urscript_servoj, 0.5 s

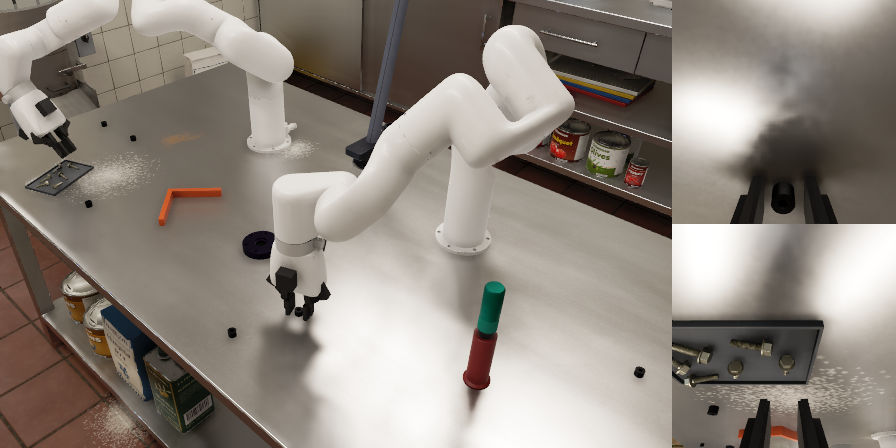R joints -21 55 -31 68 37 98 15, 524 -611 69, -20 54 -82, -93 -36 0, 20. L joints 126 -38 -114 132 -54 44 -110, 485 233 25, 0 0 -100, -34 94 0, 30. Camera 1080 886 861, -59 -55 -59, -68 73 0
servoj([-0.3612, 0.9529, -0.5335, 1.1893, 0.6494, 1.7082, 0.2633]) # right
rq_move(198) # right
servoj([2.1997, -0.6665, -1.9931, 2.3042, -0.9346, 0.7741, -1.9153]) # left
rq_move(169) # left

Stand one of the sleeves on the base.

servoj([2.1992, -0.6674, -1.9926, 2.3035, -0.9339, 0.7754, -1.9167]) # left
rq_move(232) # left
